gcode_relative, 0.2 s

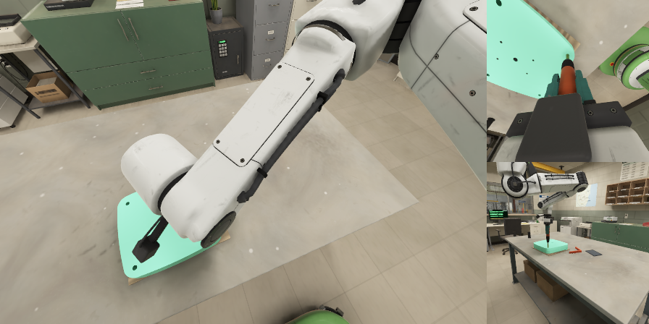R 638 227 969, 0 1 -100, -65 -76 0, 30. Base. Head -20 56. Camera 509 171 1369, 52 -19 -83, -34 -94 0

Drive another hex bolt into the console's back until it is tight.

G91 G1 X0.0 Y0.0 Z0.0 A0.0 B0.0 C0.0 S1.3
